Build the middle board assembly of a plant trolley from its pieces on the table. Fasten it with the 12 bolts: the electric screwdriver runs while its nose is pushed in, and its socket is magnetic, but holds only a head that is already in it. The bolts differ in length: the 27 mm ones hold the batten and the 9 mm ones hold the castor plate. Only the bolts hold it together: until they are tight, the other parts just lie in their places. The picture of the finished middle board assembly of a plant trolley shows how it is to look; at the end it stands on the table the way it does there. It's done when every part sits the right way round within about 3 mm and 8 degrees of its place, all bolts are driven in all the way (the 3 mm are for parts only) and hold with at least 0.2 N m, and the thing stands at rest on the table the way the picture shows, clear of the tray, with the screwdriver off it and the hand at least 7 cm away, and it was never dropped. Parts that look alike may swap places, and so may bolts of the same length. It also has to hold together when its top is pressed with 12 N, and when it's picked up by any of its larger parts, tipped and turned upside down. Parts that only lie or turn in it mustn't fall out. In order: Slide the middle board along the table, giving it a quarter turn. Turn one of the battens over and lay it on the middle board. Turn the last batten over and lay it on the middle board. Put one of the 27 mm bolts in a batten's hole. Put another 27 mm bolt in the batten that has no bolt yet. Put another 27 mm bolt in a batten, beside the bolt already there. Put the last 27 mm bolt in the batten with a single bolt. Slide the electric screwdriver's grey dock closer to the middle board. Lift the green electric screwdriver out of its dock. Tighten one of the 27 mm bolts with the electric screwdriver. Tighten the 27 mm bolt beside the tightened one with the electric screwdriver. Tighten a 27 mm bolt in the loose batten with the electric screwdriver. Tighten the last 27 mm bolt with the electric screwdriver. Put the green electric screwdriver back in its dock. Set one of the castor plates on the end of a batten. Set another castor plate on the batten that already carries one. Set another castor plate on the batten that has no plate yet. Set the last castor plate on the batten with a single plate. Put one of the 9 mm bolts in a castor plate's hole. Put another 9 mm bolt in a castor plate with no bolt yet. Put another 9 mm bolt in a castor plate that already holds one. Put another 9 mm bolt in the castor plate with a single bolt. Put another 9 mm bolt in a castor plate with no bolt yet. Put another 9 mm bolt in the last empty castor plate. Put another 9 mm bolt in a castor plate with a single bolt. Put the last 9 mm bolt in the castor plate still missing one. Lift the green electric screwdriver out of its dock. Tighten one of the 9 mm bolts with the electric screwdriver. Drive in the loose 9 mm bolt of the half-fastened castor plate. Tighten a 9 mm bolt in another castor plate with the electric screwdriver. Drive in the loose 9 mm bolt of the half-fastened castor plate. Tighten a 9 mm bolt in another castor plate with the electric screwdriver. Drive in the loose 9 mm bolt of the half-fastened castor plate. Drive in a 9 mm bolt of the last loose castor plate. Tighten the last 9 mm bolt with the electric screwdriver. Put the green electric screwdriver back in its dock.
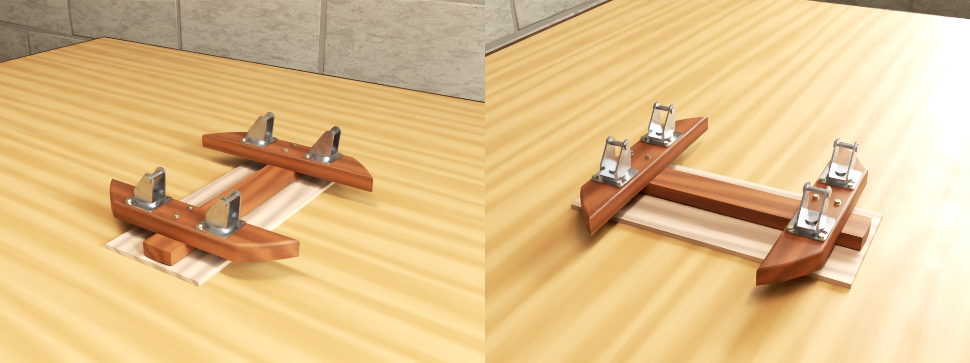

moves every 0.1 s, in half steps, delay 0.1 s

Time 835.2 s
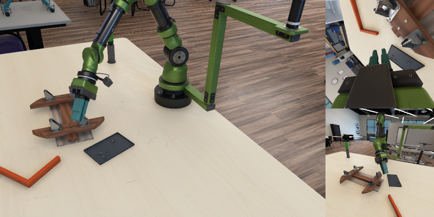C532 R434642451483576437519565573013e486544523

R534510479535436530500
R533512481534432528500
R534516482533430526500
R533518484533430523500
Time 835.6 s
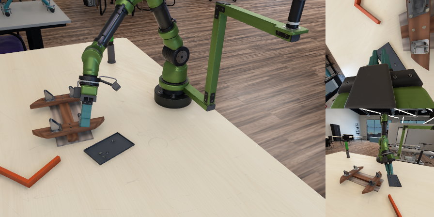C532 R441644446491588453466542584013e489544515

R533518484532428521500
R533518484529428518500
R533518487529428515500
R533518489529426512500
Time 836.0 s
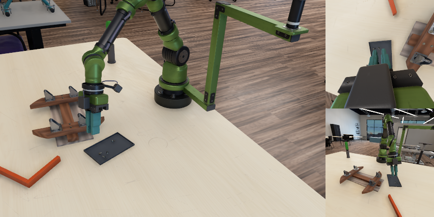C532 R448648442497596472421515559013e489547508

R533518489526426510500
R532520488526428507500
R528520490524434503500
R519524493516456500500
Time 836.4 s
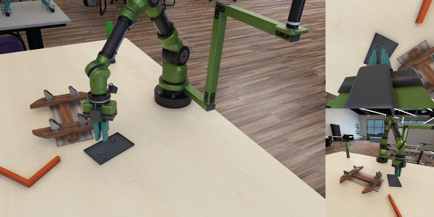C532 R456652439500600492400500509013e488551500

R510528498507478501500
R504518498503492500500
R501506498
R500500500500500500500
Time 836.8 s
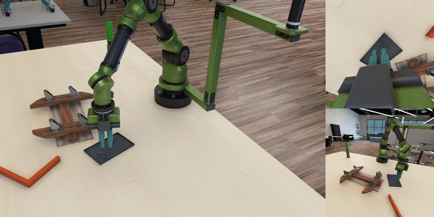C532 R459657438500600500401500487013e486555496

hold
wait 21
R499502502
R499508504
R499516510500502500500
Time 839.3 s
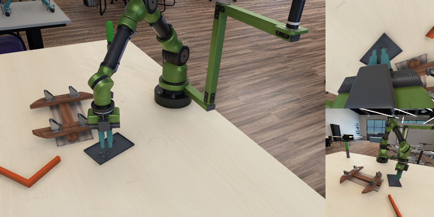C532 R458657439500600500401500487013e486555496

R498524517
R498530520500502500500
R497530519500504500500
R497526513
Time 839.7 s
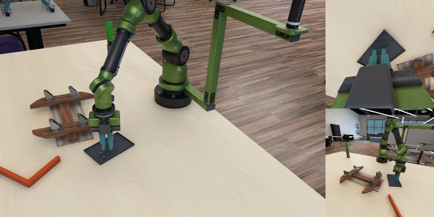C532 R458662442500600500401500488013e485555496

R499520507
R500512503
R500506500
R500504500
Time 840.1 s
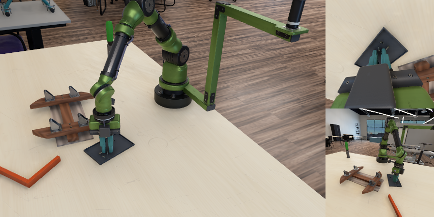C532 R458666444500600500401500489013e484556495

hold
hold
R500500500500500500487
hold
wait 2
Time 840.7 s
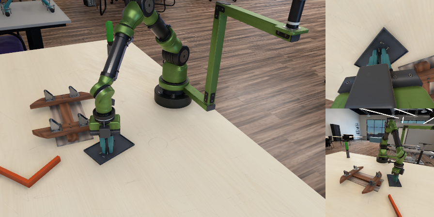C532 R458667444500600500401500489012e484557495

hold
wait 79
R500498500
R500492500
R499484502
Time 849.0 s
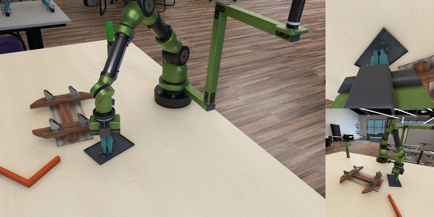C532 R458666444500600500401500489006e484557495

R492470509500496506500
R484456518501492511500
R474448530501488520500
R463446545503482527500
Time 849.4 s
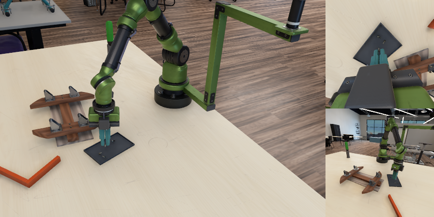C532 R455659446494600500401494485006e487553498

R454446558509478532500
R446444567515476537500
R444448573521474540500
R447452578525474541500
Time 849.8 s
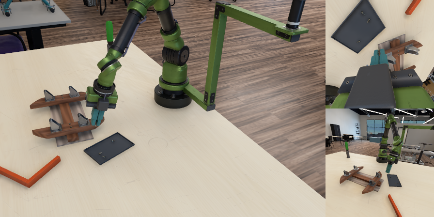C532 R445646460468595504410471467006e496545507

R447458584534476540500
R448466590541476539500
R448476595549480535500
R449484597556484533500
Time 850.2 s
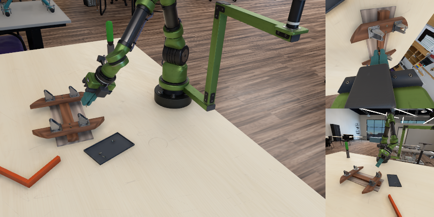C532 R433638479441578519429460442006e503541513

R454496598563486529500
R461504599567490524500
R466512593565496520500
R470518583560500513500
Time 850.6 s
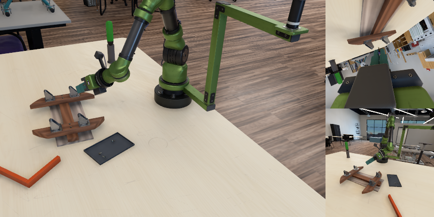C532 R424638500425550543442481421006e501544506

R476526570552502508500
R481530558543504506500
R484532545531504504500
R488532532521504500500
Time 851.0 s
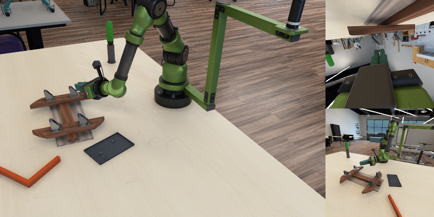C532 R419643515423527559441507420006e493555491

R490530518
R492526509503500500500
R495518506
R496512502
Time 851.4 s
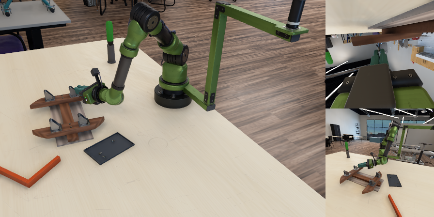C532 R417650519424522561440513421006e488563484

hold
R500502500
hold
hold
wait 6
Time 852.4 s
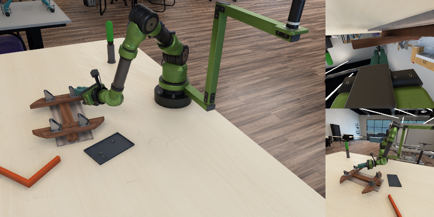C532 R416651519424523561440512421006e487565483

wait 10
R499502502
R499504502500500503500
R499504502
R500504500
R500504500
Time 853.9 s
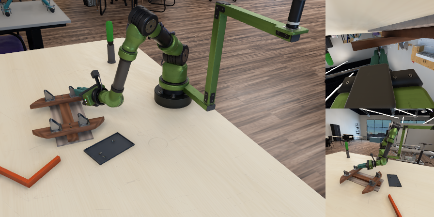C532 R416651519424522561440512421006e487566483

R498504499
hold
R500504497
hold
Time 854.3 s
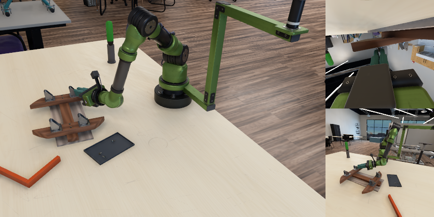C532 R416652519424521561440512421006e486566482

hold
R500504497
R498504496
hold
